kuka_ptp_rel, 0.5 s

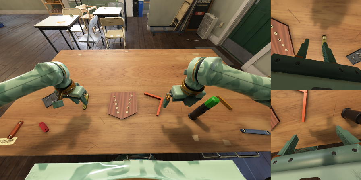R joints 74 53 -67 135 125 -127 121, 364 -203 160, 0 0 -100, 3 -100 0, 110. L joints 65 63 -63 123 113 -115 85, 407 286 117, 0 0 -100, 15 99 0, 38. Torso joints 279. Base. Camera 165 -1 545, 60 -1 -80, -1 -100 0

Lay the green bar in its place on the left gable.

R: PTP_REL {A1 -7.30, A2 13.46, A3 13.32, A4 -5.23, A5 3.27, A6 0.24, A7 -37.97}
L: PTP_REL {A1 -2.82, A2 -4.31, A3 1.41, A4 -17.19, A5 -6.97, A6 6.09, A7 -4.44}
SET_torso({t1 -3.0})
